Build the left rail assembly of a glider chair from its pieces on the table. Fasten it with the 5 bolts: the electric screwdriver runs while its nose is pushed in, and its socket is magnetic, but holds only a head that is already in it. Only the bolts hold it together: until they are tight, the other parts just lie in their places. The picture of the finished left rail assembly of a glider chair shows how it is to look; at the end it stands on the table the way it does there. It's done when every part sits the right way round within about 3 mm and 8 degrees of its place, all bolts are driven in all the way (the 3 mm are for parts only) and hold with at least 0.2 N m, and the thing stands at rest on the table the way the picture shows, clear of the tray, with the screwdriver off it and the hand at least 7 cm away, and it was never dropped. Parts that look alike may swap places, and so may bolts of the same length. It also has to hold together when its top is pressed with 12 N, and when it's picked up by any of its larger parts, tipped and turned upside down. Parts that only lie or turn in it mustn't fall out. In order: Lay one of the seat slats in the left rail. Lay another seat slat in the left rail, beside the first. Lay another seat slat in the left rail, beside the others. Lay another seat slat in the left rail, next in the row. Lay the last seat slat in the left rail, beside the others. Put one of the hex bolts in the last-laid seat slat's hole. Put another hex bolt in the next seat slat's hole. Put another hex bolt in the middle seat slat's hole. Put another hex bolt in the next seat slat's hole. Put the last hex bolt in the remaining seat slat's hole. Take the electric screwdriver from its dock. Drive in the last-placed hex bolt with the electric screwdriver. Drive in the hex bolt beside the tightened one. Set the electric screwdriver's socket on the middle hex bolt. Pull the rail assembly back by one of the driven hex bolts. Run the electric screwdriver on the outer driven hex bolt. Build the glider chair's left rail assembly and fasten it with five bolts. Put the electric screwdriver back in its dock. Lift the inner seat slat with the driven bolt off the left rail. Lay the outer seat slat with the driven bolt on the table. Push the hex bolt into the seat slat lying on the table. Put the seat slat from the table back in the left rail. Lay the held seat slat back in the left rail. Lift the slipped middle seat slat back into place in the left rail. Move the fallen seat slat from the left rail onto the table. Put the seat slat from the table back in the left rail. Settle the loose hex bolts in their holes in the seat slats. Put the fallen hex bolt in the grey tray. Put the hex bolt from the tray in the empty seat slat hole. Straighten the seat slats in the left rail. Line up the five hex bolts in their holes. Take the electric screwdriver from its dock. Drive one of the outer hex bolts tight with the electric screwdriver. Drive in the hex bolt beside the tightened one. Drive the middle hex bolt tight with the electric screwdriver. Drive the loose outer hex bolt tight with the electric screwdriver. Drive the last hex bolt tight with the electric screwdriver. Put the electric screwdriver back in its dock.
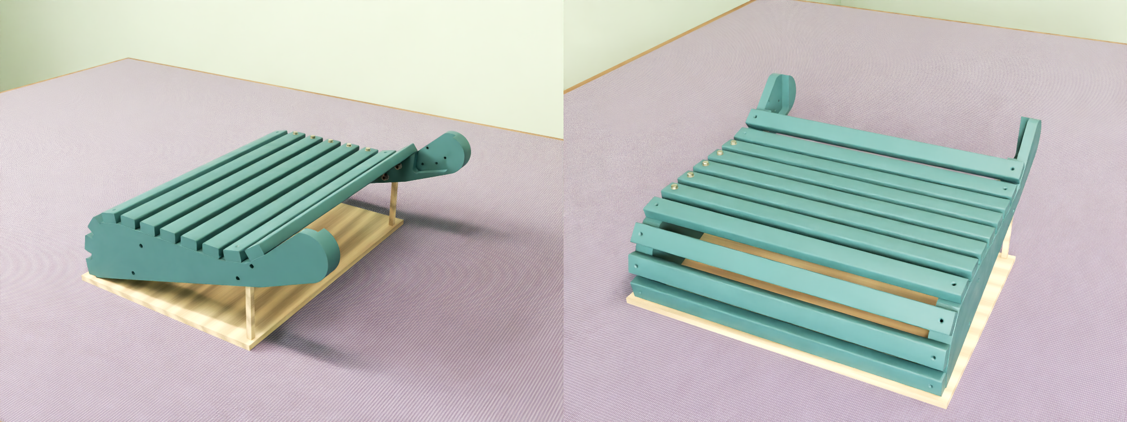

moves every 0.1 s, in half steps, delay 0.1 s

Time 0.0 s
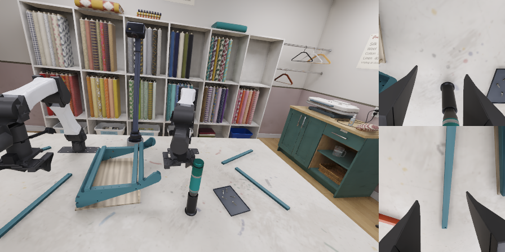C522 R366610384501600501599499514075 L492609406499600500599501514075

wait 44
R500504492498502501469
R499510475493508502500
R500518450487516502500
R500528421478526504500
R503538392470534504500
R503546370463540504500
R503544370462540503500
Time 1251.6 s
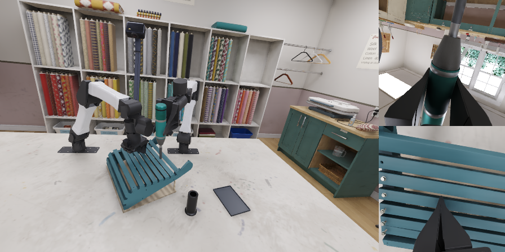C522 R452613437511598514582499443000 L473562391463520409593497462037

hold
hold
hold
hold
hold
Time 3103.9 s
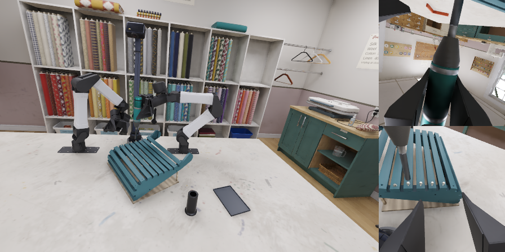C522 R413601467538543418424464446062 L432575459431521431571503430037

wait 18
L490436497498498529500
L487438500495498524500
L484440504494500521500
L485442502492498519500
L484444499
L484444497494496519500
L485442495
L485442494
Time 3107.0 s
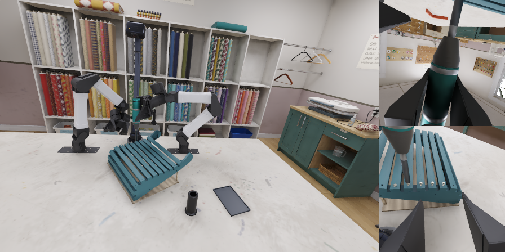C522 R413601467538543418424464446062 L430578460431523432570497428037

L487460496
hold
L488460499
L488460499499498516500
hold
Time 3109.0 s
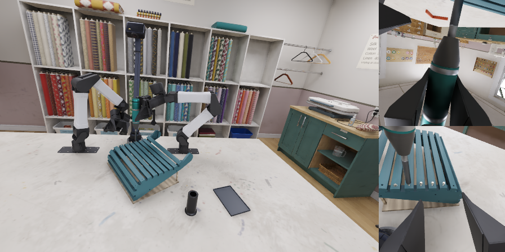C522 R413601467538543418424464446062 L430578460431524432570497428037

hold
hold
hold
hold
hold
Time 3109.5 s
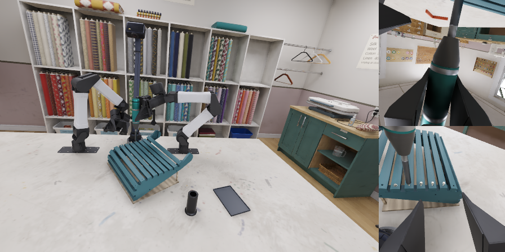C522 R413601467538543418424464446062 L430578460431524432570497428037

hold
hold
hold
hold
hold
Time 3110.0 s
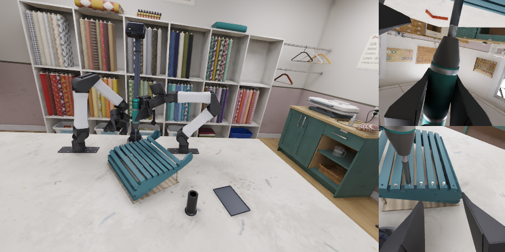C522 R413601467538543418424464446062 L430578460431524432570497428037

hold
hold
hold
hold
hold
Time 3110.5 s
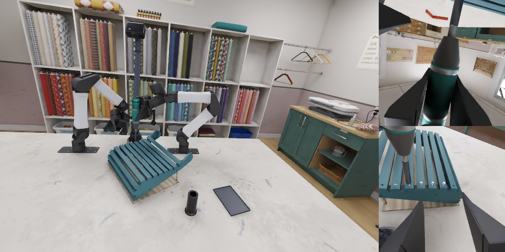C522 R413601467538543418424464446062 L430578460431524432570497428037

hold
hold
hold
hold
hold
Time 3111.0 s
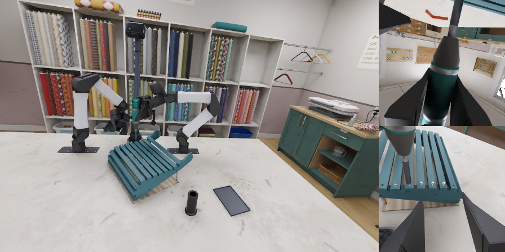C522 R413601467538543418424464446062 L430578460431524432570497428037

R507494506 L490456497499498518500
L493446496500496523500
L495434494500496529500
L498424493499496533500
L498420493500496535500
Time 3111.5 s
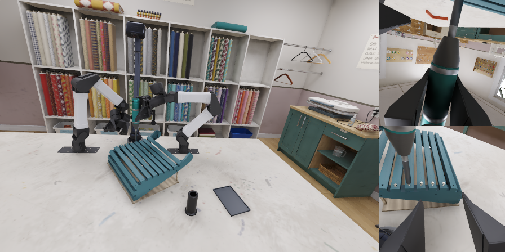C522 R413601467538543418424464446062 L430578460431524431570497429037

L497424495499494533500
L494428498497494530500
L494434500
L494434498496492528500
L494436498496492526500
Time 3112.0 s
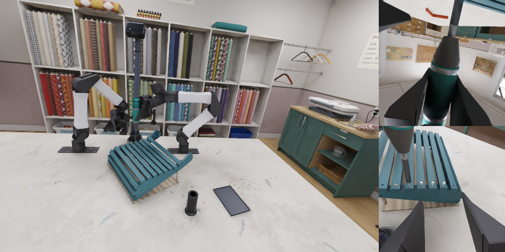C522 R413601467538543418424464446062 L430577461431523431570497429037

hold
L493438496
hold
L491440495
L488444497499494525500
L488450497498494522500
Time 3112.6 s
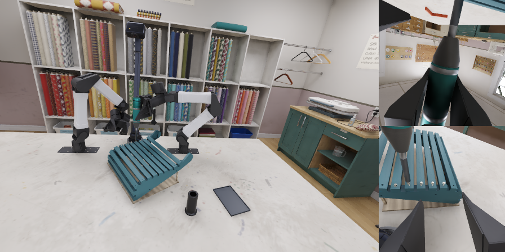C522 R413601467538543418424464446062 L430577461432522430571497429037

L488456497499494518500
L486464498499496516500
L487468496500496515500
L488466497500496515500
hold
L490462497
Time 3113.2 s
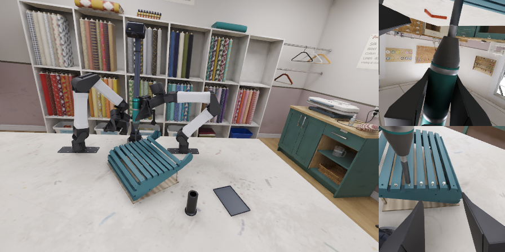C522 R413601467538543418424464446062 L430578461432523430571495429037

hold
hold
hold
hold
hold
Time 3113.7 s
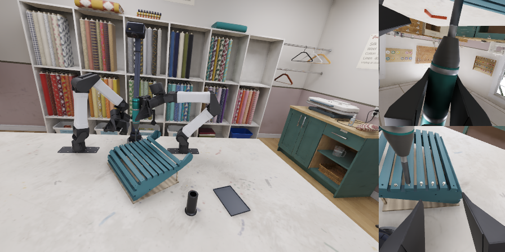C522 R413601467538543418424464446062 L430578461432523430571495429037

hold
hold
hold
hold
hold
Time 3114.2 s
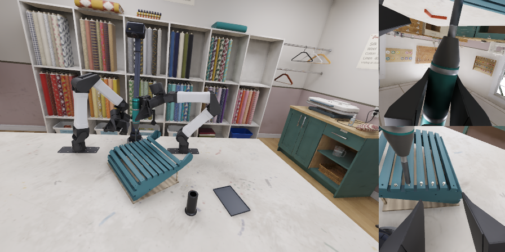C522 R413601467538543418424464446062 L430578461432523430571495429037

hold
hold
hold
hold
hold
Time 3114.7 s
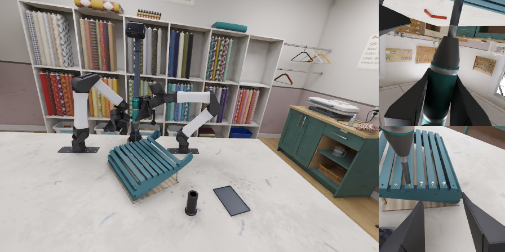C522 R413601467538543418424464446062 L430578461432523430571495429037

hold
hold
hold
hold
hold
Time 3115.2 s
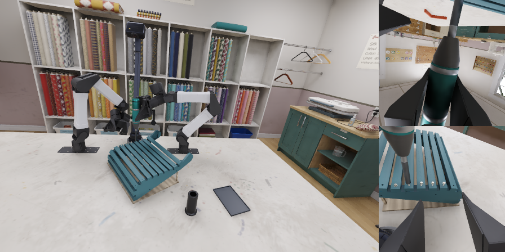C522 R413601467538543418424464446062 L430578461432523430571495429037

hold
hold
hold
hold
hold
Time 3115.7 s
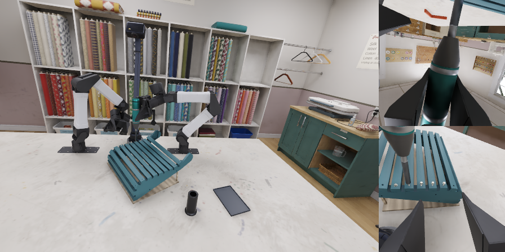C522 R413601467538543418424464446062 L430578461432523430571495429037

hold
hold
hold
hold
hold
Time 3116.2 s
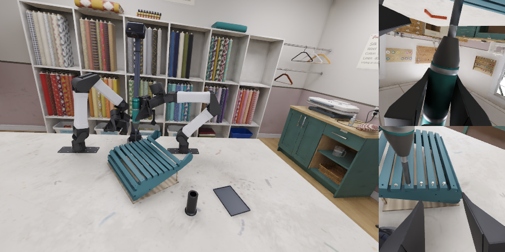C522 R413601467538543418424464446062 L430578461432523430571495429037

hold
hold
hold
hold
hold
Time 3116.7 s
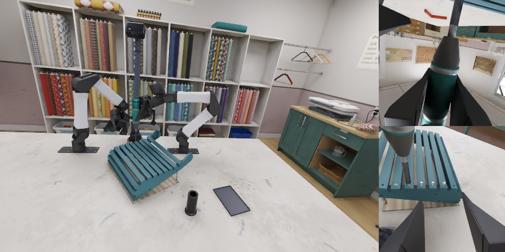C522 R413601467538543418424464446062 L430578461432523430571495429037

hold
hold
hold
hold
hold
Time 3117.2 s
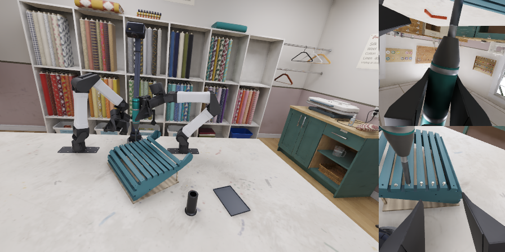C522 R413601467538543418424464446062 L430578461432523430571495429037

hold
hold
hold
hold
hold
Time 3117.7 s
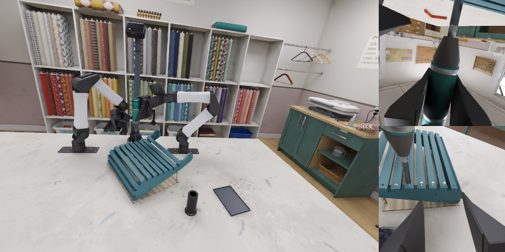C522 R413601467538543418424464446062 L430578461432523430571495429037

hold
hold
hold
hold
hold
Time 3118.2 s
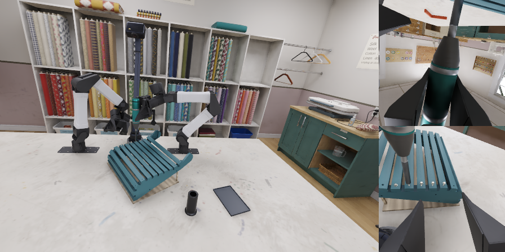C522 R413601467538543418424464446062 L430578461432523430571495429037

hold
hold
hold
R500500500500500500500
R492506491510508493500
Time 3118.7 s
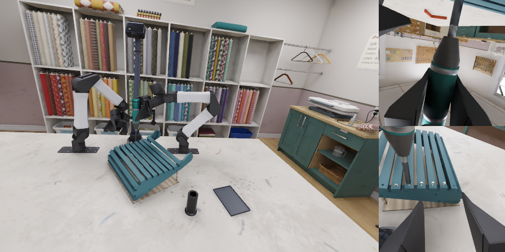C522 R413601467538543418424464446062 L430578461432523430571495429037

R484514483522514488500
R476520476535520481500
R469526472545524474500
R465532469552528472500
R469536472555528468500
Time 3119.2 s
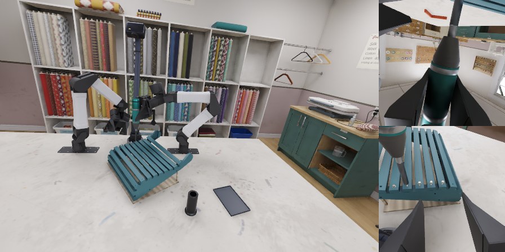C522 R411602465537547420420471447062 L430578461432523430571495429037

R473540478557528469500
R478540483558526467500
R480538490558524467500
R485538495558524467500
R488536499560522468500
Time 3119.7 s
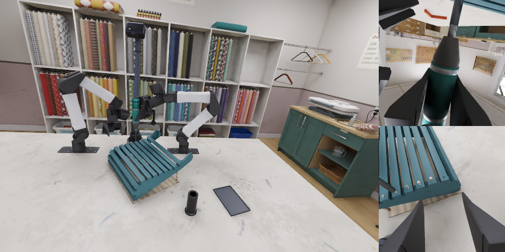C522 R407606461536561429411498454062 L430578461432523430571495429037

R493536502560522468500
R496536507560522468500
R499536510560520468500
R502538513559520469500
R504536514554516472500
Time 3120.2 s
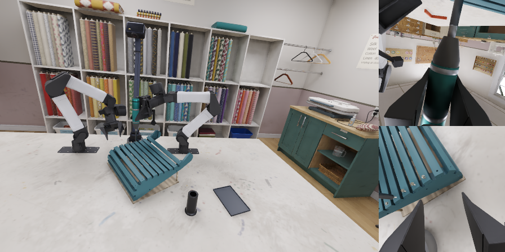C522 R406609460541572444409526467062 L430578461432523430571495429037

R506530514547514476500
R506524516536510484500
hold
hold
hold
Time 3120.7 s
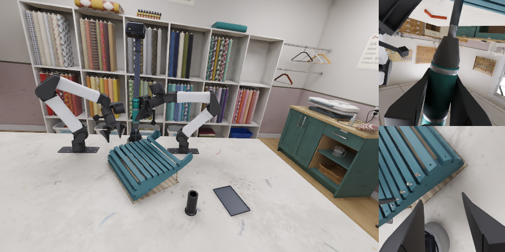C522 R406612461547578458412543480062 L430578461432523430571495429037

hold
R498510501
hold
hold
hold
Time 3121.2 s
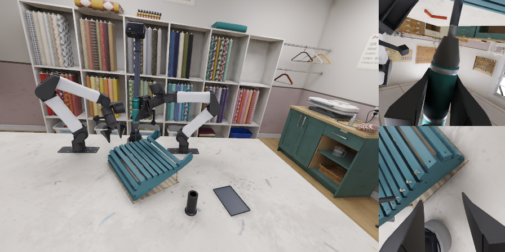C522 R407613462547578460412544482062 L430578461432523430571495429037

hold
hold
hold
hold
hold
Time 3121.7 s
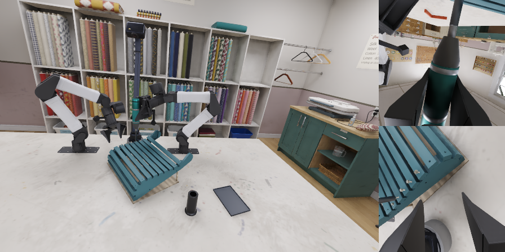C522 R407613462547578460412544482062 L430578461432523430571495429037

hold
hold
hold
hold
hold
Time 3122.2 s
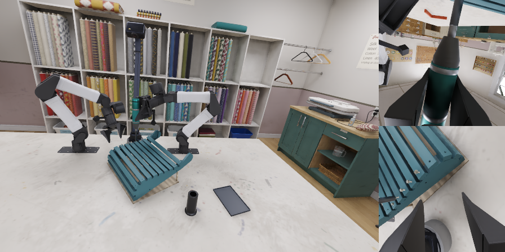C522 R407613462547578460412544482062 L430578461432523430571495429037

hold
hold
hold
hold
hold
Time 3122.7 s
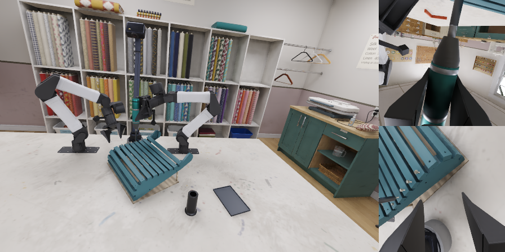C522 R407613462547578460412544482062 L430578461432523430571495429037

hold
hold
hold
hold
hold
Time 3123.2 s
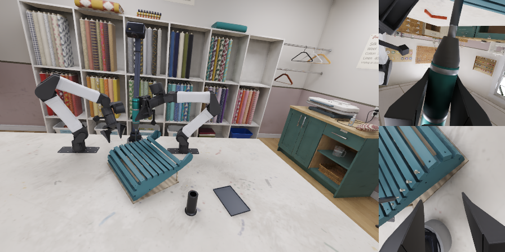C522 R407613462547578460412544482062 L430578461432523430571495429037

hold
hold
R498508499
hold
hold
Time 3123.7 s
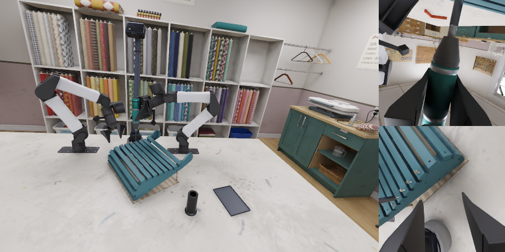C522 R407613462547578460412544482062 L430578461432523430571495429037

hold
hold
hold
hold
hold
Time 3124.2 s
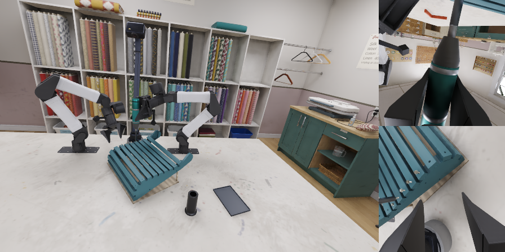C522 R407613462547578460412544482062 L430578461432523430571495429037

hold
hold
hold
hold
hold
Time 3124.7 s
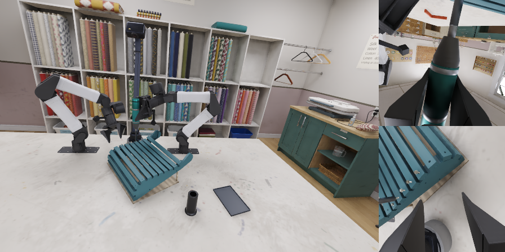C522 R407613462547578460412544482062 L430578461432523430571495429037

hold
hold
hold
hold
hold
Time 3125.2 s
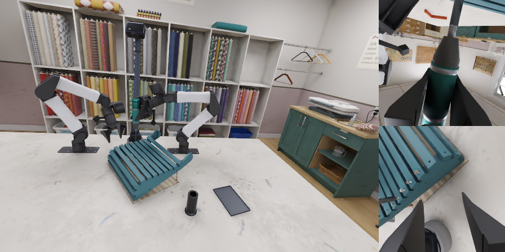C522 R407613462547578460412544482062 L430578461432523430571495429037

hold
hold
hold
hold
hold
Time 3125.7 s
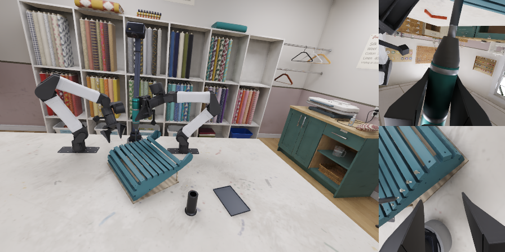C522 R407613462547578460412544482062 L430578461432523430571495429037

hold
hold
hold
hold
hold
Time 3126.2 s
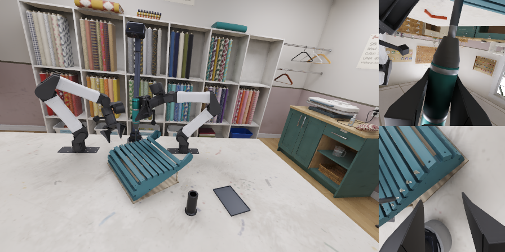C522 R407613462547578460412544482062 L430578461432523430571495429037

hold
hold
hold
hold
hold
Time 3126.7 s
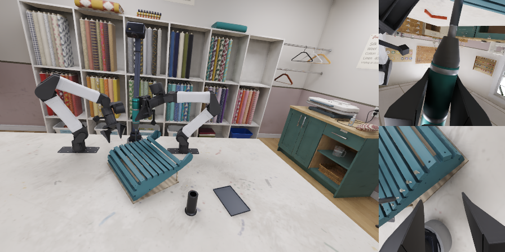C522 R407613462547578460412544482062 L430578461432523430571495429037

hold
hold
hold
hold
hold
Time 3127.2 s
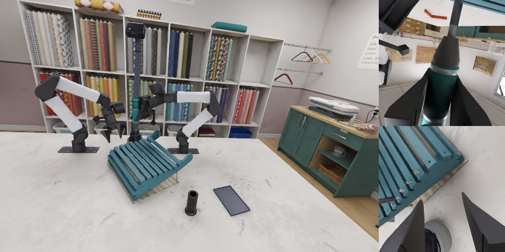C522 R407613462547578460412544482062 L430578461432523430571495429037

hold
hold
hold
hold
hold
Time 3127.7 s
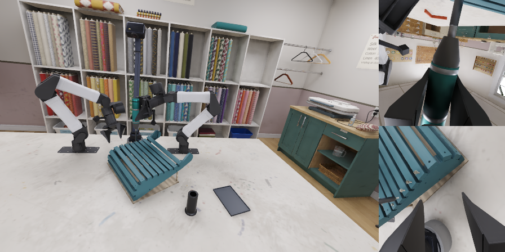C522 R407613462547578460412544482062 L430578461432523430571495429037

hold
hold
hold
hold
hold
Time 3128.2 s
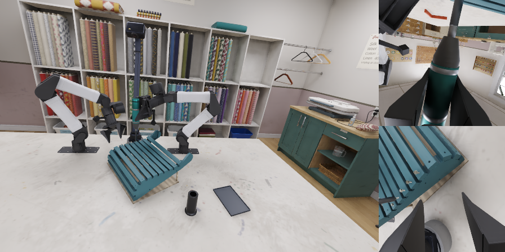C522 R407613462547578460412544482062 L430578461432523430571495429037

hold
hold
hold
hold
L493466496500496515500
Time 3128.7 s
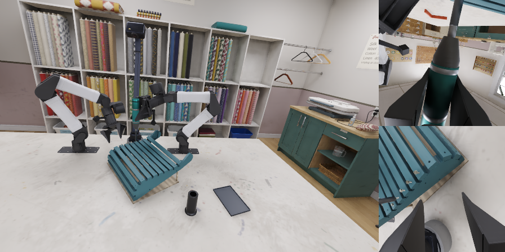C522 R407613462547578460412544482062 L430578461432523430571495429037

L494482498500498508500
L498508499501500496500
L509550505500504477500
L519584508501506461500
L521590508502506459500
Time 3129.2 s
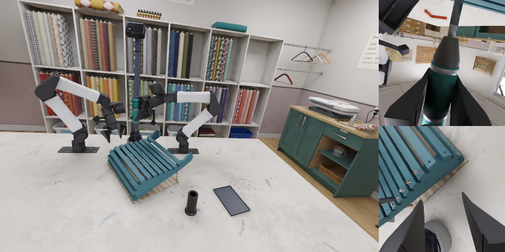C522 R407613462547578460412544482062 L430579461432523431570495429037

L522590509502506459500
hold
hold
L526578505
hold
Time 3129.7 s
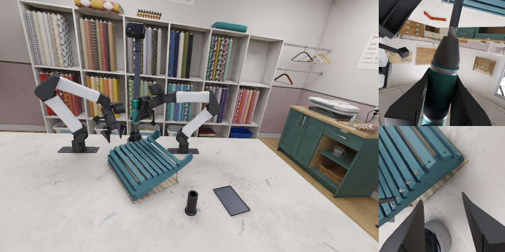C522 R407613462547578460412544482062 L429580462432525431570493429037

hold
hold
hold
hold
hold
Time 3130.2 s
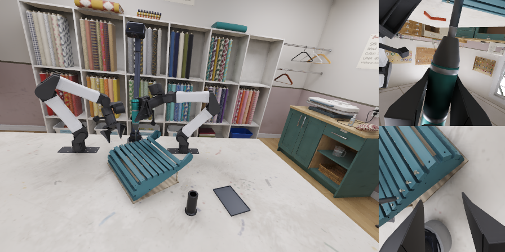C522 R407613462547578460412544482062 L429580461432525431570493429037

hold
hold
hold
hold
hold
